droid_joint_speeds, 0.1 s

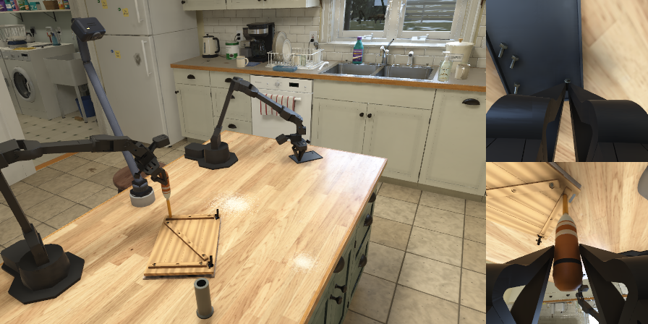R joints 67 -6 108 0 47 0, 223 -76 194, 19 47 -86, -92 39 1, 31. L joints -23 21 102 0 55 -161, 444 635 15, 2 1 -100, 67 -74 1, 2. Camera 1051 -849 784, -48 76 -44, 86 51 -5

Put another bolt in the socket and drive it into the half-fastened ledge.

[0.00, 0.00, 0.00, 0.00, 0.00, 0.00, 0.60, 0.00, 0.00, 0.00, 0.00, 0.00, 0.00, 0.99]
